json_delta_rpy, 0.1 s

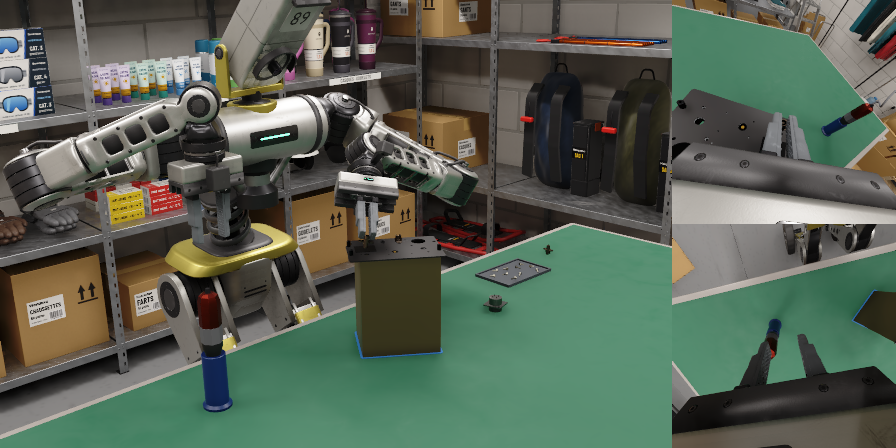R 332 -300 1031, 0 0 -100, 0 100 0, 38. L 413 -33 988, 64 -59 -49, -58 -79 19, 8. Base. Camera 1397 -947 1420, -73 62 -30, 66 75 -4

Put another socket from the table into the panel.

{"left": {"position": {"x": 0.0, "y": 0.0, "z": -1.0}, "grip": 0.00}}
